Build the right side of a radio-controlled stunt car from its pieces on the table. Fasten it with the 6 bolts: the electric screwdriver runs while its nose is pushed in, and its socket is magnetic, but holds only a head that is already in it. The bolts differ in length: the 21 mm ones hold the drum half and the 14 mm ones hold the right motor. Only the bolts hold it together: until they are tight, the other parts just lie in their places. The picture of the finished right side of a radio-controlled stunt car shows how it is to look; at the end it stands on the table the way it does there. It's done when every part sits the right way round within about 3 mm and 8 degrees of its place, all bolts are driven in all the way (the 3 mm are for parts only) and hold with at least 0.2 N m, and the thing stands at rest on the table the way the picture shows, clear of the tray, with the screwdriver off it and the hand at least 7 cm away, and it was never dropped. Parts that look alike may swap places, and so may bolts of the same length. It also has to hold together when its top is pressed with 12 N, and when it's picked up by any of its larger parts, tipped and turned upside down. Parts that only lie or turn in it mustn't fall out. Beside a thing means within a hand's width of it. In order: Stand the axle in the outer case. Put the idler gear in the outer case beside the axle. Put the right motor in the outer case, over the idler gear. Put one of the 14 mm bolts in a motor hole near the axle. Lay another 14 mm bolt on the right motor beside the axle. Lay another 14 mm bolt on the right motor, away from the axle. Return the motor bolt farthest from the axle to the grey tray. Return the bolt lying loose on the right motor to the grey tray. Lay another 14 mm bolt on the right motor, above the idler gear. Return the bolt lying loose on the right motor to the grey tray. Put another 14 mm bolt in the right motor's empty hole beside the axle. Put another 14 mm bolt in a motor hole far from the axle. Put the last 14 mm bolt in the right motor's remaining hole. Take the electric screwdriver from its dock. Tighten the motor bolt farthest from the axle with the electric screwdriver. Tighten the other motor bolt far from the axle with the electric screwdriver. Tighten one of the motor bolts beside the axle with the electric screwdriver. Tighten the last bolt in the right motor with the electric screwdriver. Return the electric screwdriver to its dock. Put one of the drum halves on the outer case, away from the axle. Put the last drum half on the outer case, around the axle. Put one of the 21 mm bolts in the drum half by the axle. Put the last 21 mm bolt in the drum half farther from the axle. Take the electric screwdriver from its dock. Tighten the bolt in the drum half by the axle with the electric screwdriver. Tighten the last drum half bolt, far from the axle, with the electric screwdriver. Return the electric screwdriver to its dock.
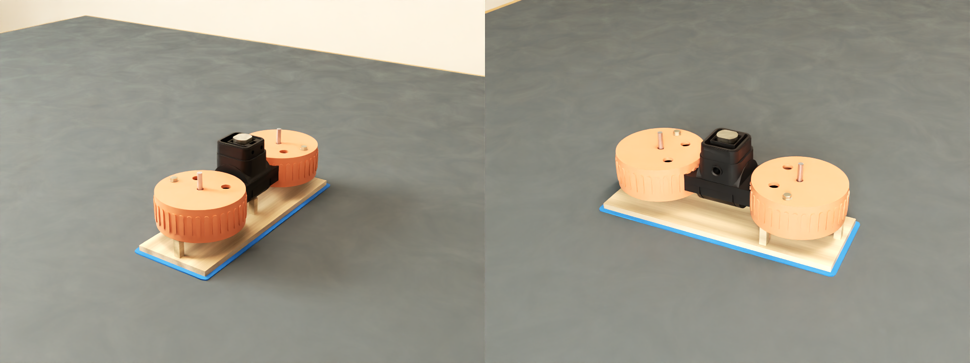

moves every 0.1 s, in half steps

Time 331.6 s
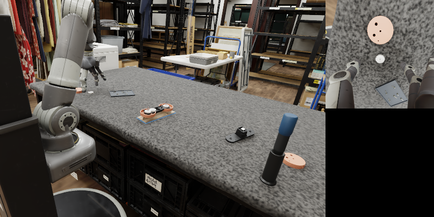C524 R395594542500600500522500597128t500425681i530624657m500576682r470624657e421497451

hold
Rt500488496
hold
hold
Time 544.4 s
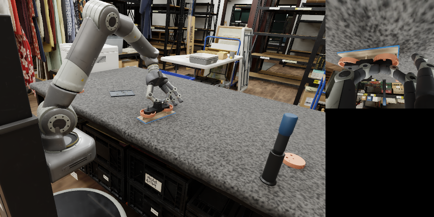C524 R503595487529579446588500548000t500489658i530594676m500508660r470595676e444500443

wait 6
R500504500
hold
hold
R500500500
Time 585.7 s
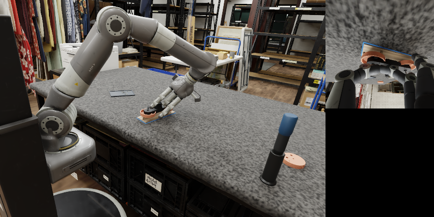C524 R509593481449581528452500412000t500489658i530594677m500508660r470597676e458504427

R497504501503500504500
R497504501
R497502501501500503500
R500502500
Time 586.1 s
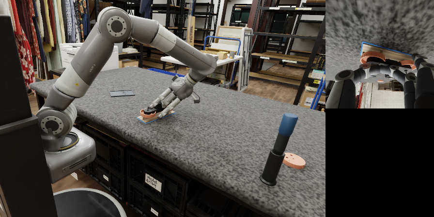C524 R509594481447580529452500412000t500489658i530594677m500508660r470597676e459505427

hold
hold
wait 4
R500498500
hold
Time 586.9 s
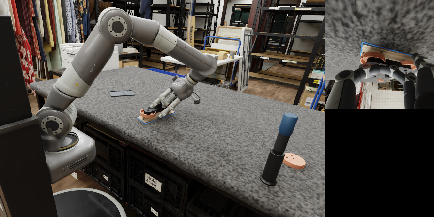C524 R509594481447579529452500412000t500489658i530594677m500508660r470597676e459505427

hold
hold
hold
hold
hold
hold
hold
hold
R499500502
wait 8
R500502500
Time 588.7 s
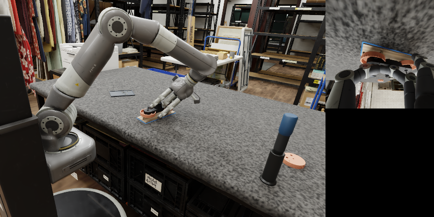C524 R509594481447579529452500412000t500489658i530594677m500508660r470597676e459505427

R500506500e501506494
R500508500
hold
hold
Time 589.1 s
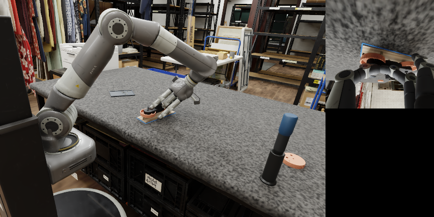C524 R509595481447579529452500412000t500489658i530594677m500508660r470597676e460506426

hold
hold
hold
hold
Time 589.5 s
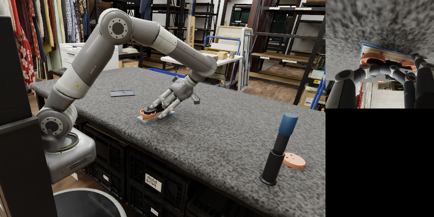C524 R509595481447579529452500412000t500489658i530594677m500508660r470597676e460506426

hold
hold
hold
R500500500501500503500
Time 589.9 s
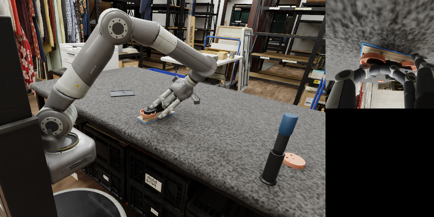C524 R509595481447579529452500412000t500489658i530594677m500508660r470597676e460506426

R500500500503500506500
R501500498505500507500
R501500498507502508500
R501500498506502510500
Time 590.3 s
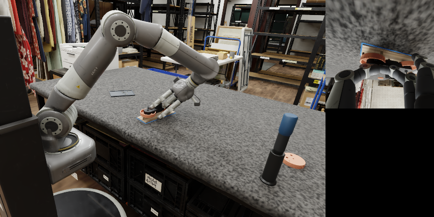C524 R509595481443575532452501412000t500489658i530594677m500507660r470597676e462507425

R503500499506500510500
R503500499506500510500
R501500498506500510500t500510494
R500502500502500508500
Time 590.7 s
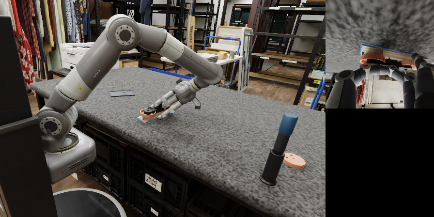C524 R509595481437569535451501413000t500490657i530594677m500505659r470597676e466510424

R500502500503500504500
R500500500
Rm500487492
R502500501
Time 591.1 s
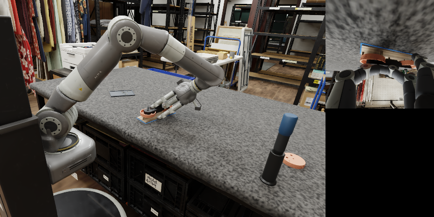C524 R509595481436568536451501413000t500491657i530594677m500505659r470597676e467511424

Rt500507496i500502499m500488493r500501499
Rt500502498i500513493m500495497r500512493
Rt500497500i500517491m500504500r500521487
Rt500495501i500521487m500507501r500521486
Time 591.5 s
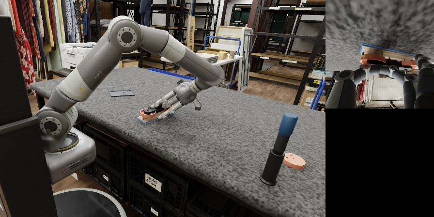C524 R509595481436568536451501413000t500489657i530605671m500506659r470607670e467511424

Ri500517488r500516489
Rt500497501i500513490m500504501r500510492
Ri500508493
hold
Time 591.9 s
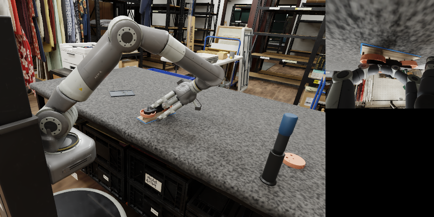C524 R509595481436568536451501413003t500486658i530623658m500512660r470624658e467511424

hold
Rt500499500
hold
R500498500
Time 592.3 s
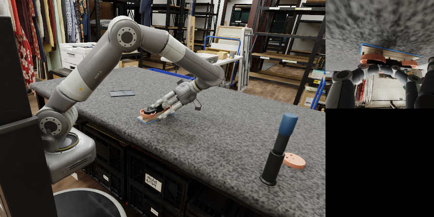C524 R509595481436568536451501413004t500485658i530625657m500513660r470624657e467511424

R500492500498500499500
R501486498496500495500
R501484498494500490500
R501482498493500487500
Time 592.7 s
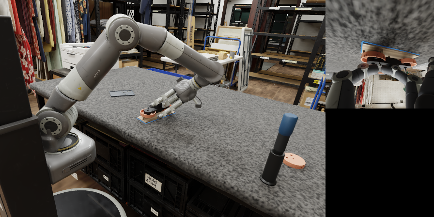C524 R510592481439571534451500413004t500485658i530625657m500513660r470624657e465509425

R503482499493500487500
R503486499494498490500
R500492500497498494500
R500498500497500496500
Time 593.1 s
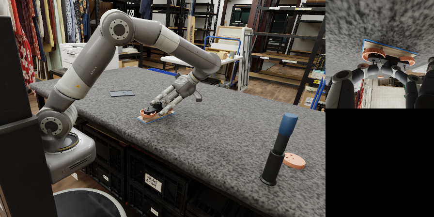C524 R510590481444577531452501412004t500485658i530625657m500513660r470624657e461506425

hold
hold
hold
hold
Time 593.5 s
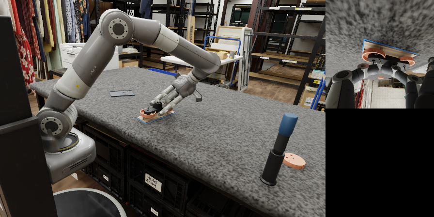C524 R510590480445578531452500412004t500485658i530625657m500513660r470624657e460506425

hold
hold
hold
hold
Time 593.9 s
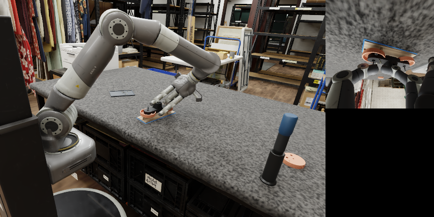C524 R510590480445578531452500412004t500485658i530625657m500513660r470624657e460506425

hold
hold
hold
hold
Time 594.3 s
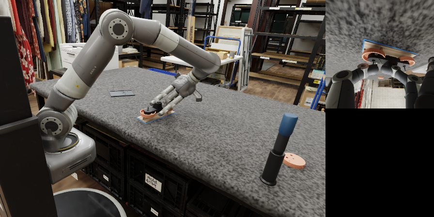C524 R510590480445578531452500412004t500485658i530625657m500513660r470624657e460506425

hold
hold
hold
hold
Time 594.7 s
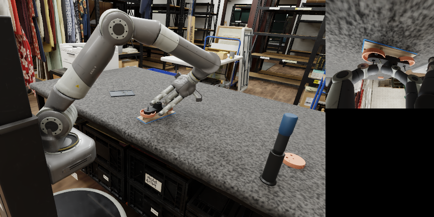C524 R510590480445578531452500412004t500485658i530625657m500513660r470624657e460506425

hold
hold
hold
hold
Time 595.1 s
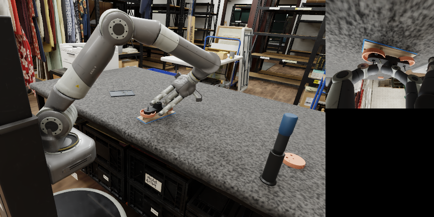C524 R510590480445578531452500412004t500485658i530625657m500513660r470624657e460506425

hold
hold
hold
hold
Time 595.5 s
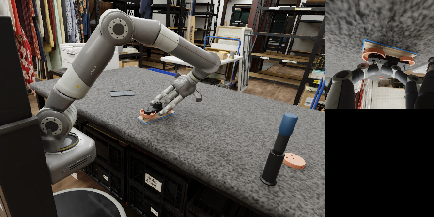C524 R510590480445578531452500412004t500485658i530625657m500513660r470624657e460506425

hold
hold
hold
hold
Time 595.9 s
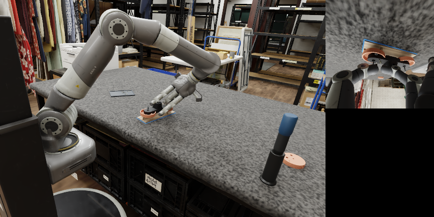C524 R510590480445578531452500412004t500485658i530625657m500513660r470624657e460506425

hold
hold
hold
hold
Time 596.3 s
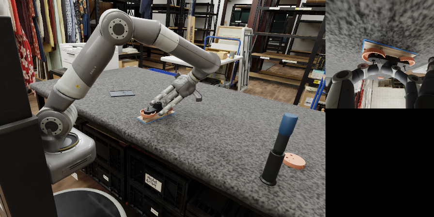C524 R510590480445578531452500412004t500485658i530625657m500513660r470624657e460506425

hold
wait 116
R500498500
R499494502
R499490502
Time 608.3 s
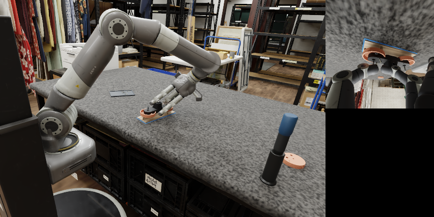C524 R510589481445578531452500412004t500485658i530625657m500513660r470624657e460506425

R491482509499498497500
R481476517497496494500
R470468529494492490500
R463462539492488486500
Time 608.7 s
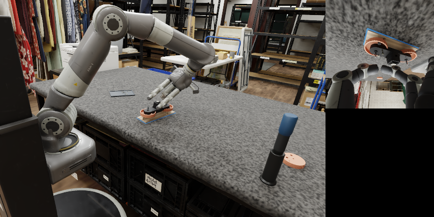C524 R505583485448582526456500410004t500485658i530625657m500513660r470624657e455503427

R450462550487486482500
R440462560487484477500
R434470566488482475500
R431478567488480473500
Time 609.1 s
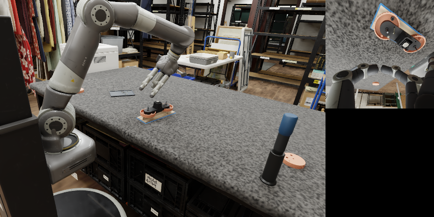C524 R492576498461591512468498405004t500485658i530625657m500513660r470624657e443498431

R431488572488480473500
R427494574490478472500
R427500574491478470500
R425504575491478470500e469498515
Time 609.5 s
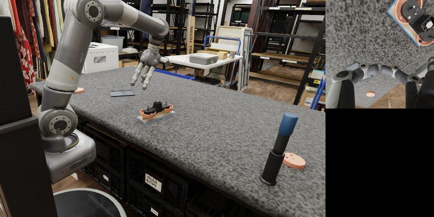C524 R476576514481598499483496401004t500485658i530625657m500513660r470624657e432495435

R425508575494480469500
R427512571494480469500
R426514569496478470500
R427520567498478471500
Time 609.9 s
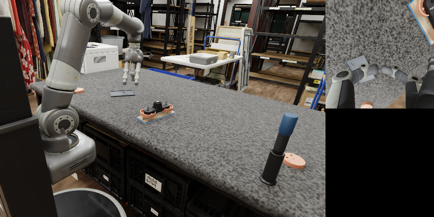C524 R461579530505600493499494400004t500485658i530625657m500513660r470624657e427496441

R429526566498480470500
R431532567500480470500
R433542564501480473500
R436548554502482476500
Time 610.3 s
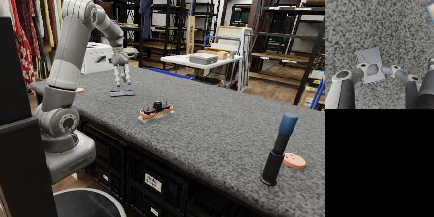C524 R446587544527596495512492401004t500485658i530625657m500513660r470624657e423498450

R444550547503484479500
R456548539502486480500
R468542528501490485500e496514532
R480532521503492490500
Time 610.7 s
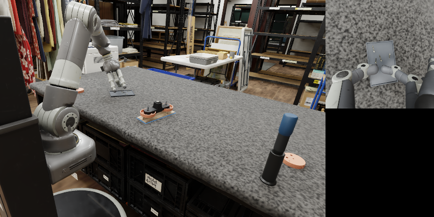C524 R437597552539592499520490403004t500485658i530625657m500513660r470624657e421502459

R492522511
R495514504501498498500
R500506500
hold
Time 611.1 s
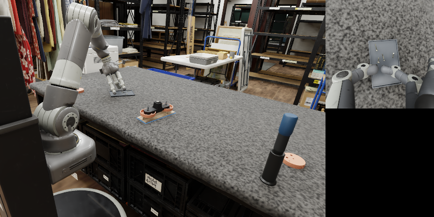C524 R436599553541591500522490403004t500485658i530625657m500513660r470624657e421503461

hold
R500500500
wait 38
R502500501
R504504502
R508508502
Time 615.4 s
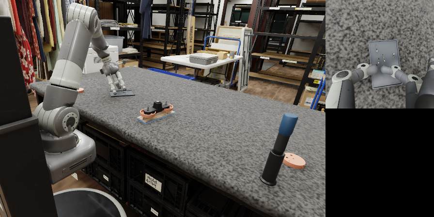C524 R437600553541591500522491403004t500485658i530625657m500513660r470624657e421503461

R512510502
R516512504
R516516504
R514518503
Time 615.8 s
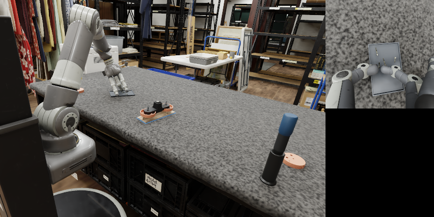C524 R440603554541591500521490403004t500485658i530625657m500513660r470624657e422504462

R511516501
R506512501
R502506501
hold
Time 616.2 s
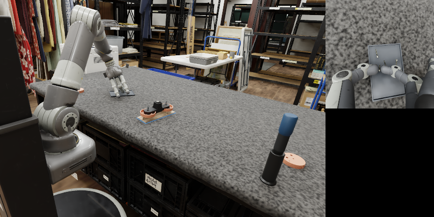C524 R441605555541591500521491403004t500485657i530625657m500513660r470624657e423505464

R500502500
hold
hold
hold
Rt500499501
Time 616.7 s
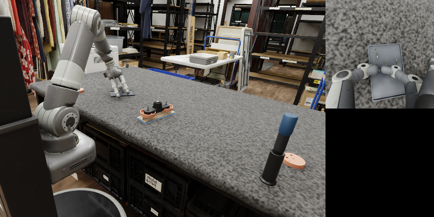C524 R441605555541591500521491403004t500485657i530625657m500513660r470624657e423505463

hold
hold
hold
hold
Rt500499502
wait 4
Rt500504500m500496500
Rt500505500m500495500
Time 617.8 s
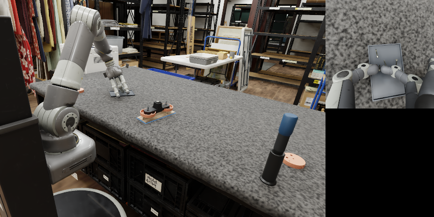C524 R441605555541591501522491403003t500486658i530625657m500512660r470624657e423505463

Rt500505500m500495500
Rt500500499i500499501m500498499
Rt500502498i500495504m500495497r500496503
Rt500504498i500493506m500493496r500493506
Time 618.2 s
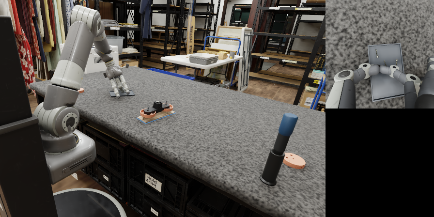C524 R441605555541591500521491403000t500489657i530622659m500508660r470622659e423505463

Rt500504498i500492506r500492506
Ri500492506r500492506
Ri500492506r500492506
Ri500492505r500492505
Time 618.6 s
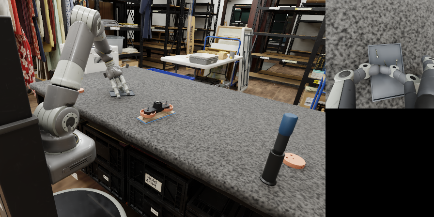C524 R441605555541591500521491403000t500489657i530612666m500508660r470613666e423505464

Rt500506496i500492505m500490494r500492505
R497498501t500509495i500492505m500486492r500492505
R493492501i500492505m500486491r500492505
R488486498i500492505r500492505
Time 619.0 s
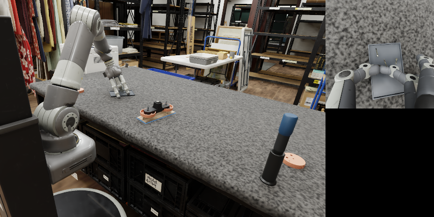C524 R440604555541591500522490403000t500489658i530603672m500508660r470606670e422505463

R485480499i500492504m500485491r500492505
R483478498r500491504
R485482499i500496502
R487486499r500495502
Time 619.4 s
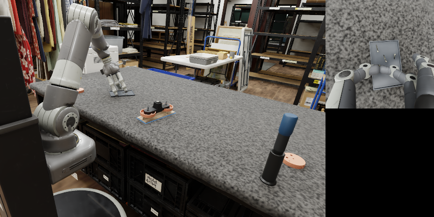C524 R437600554541591500522491403000t500489658i530596676m500508660r470596675e421503462

R493492501r500498501
Ri500499500
hold
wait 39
R501496498
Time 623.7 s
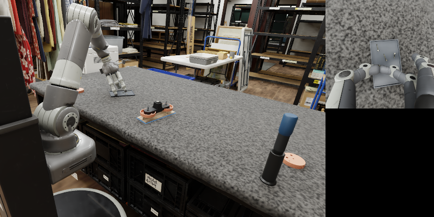C524 R436599554541591500522491403000t500489658i530594676m500508660r470595676e420503462

R502492496499502502500
R505488491500504504500
R509486487501506507500
R516484479500508512500
